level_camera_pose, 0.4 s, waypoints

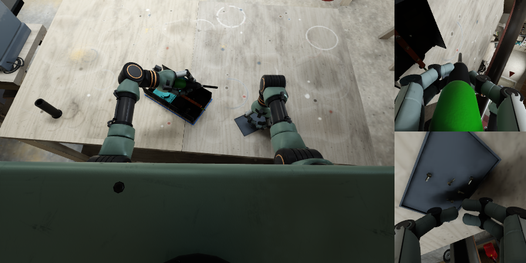R 264 795 338, 1 97 -24, 88 -12 -46, 5, tips 0 -11 129, 12 10 131, -12 10 130. L -28 643 450, 79 55 27, 47 -83 31, 20, tips 0 19 144, 12 -17 146, -12 -19 146. Base. Camera 830, 0 93 36, 100 0 0
R566699334501597476588488454005t500500500i500500500m500500500 L493661363579555527547417531020t500500500i500500500m500500500 B500500500

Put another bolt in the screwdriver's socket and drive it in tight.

R568706334501597476588487453005i500501500m500501500 L493661362579555527547417531005t500470485i500524488m500527487
